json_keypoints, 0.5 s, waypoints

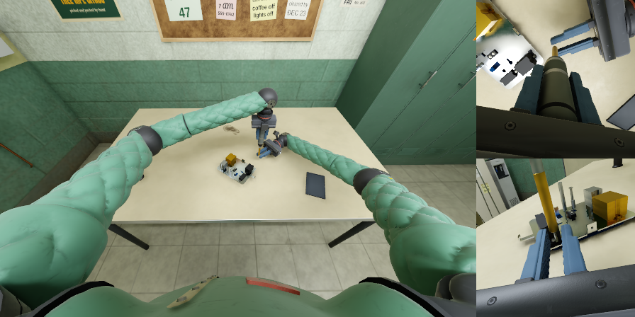R 776 -136 62, -57 82 -6, 82 58 0, 15. L 773 -129 202, 3 0 -100, 0 -100 0, 29. Base. Head -1 47. Camera 146 -4 732, 67 -1 -74, -1 -100 0
{"right": {"points": [845.1, -234.2, 69.0, 761.9, -146.3, 62.1, 790.6, -126.1, 62.2]}, "left": {"points": [769.3, -129.1, 322.1, 773.2, -153.5, 202.1, 773.1, -104.3, 202.2]}, "base": [0.0, 0.0, 0.000], "head": [-0.011, 0.825]}

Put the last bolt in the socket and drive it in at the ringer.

{"right": {"points": [848.7, -240.6, 69.2, 767.3, -151.4, 62.3, 792.3, -133.8, 62.5]}, "left": {"points": [770.3, -128.6, 327.7, 774.0, -138.9, 207.8, 773.9, -118.7, 207.8]}}
